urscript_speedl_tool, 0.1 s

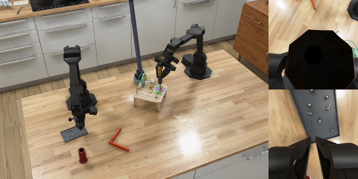R -339 1259 1201, 3 100 3, -26 -2 96, 9. L 146 1063 1444, -33 90 -27, -67 -2 74, 28. Camera 1310, -1 63 78, 100 1 0

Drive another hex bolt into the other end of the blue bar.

speedl(in_tool([0.051, -0.012, 0.045, 0.03, 0.09, -0.21]), a=5) # right
rq_move(218) # right
speedl(in_tool([0.000, 0.000, 0.000, 0.00, 0.00, 0.00]), a=5) # left
rq_move(168) # left
